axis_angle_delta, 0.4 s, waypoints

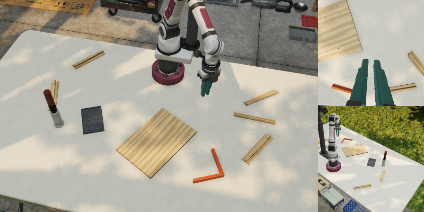R 286 212 221, 0 -2 -100, -65 76 -1, 10. Camera 1215 227 1241, -62 -14 -77, -23 97 1

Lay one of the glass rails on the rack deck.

position: -4.4 13.2 -8.6; rotation: 0.05 0.01 1.00 26.2
